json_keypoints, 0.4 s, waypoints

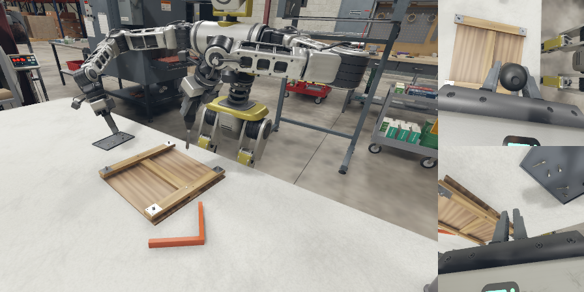R 428 -257 96, -12 36 -93, -58 -78 -23, 9. L 369 79 243, -10 -55 -83, -99 16 1, 36. Base. Camera 857 522 481, -73 -49 -48, -58 82 4
{"right": {"points": [442.8, -300.1, 207.1, 436.6, -245.6, 99.4, 419.7, -268.5, 92.8]}, "left": {"points": [380.0, 145.3, 342.3, 341.1, 83.7, 242.9, 396.1, 75.0, 242.4]}, "base": [0.0, 0.0, 0.000]}

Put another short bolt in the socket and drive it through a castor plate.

{"right": {"points": [420.7, -332.1, 184.6, 419.8, -305.4, 66.7, 411.8, -333.8, 64.0]}, "left": {"points": [345.7, 194.7, 335.4, 302.3, 154.3, 228.6, 344.0, 135.5, 228.5]}, "base": [-0.2, 0.0, 0.000]}
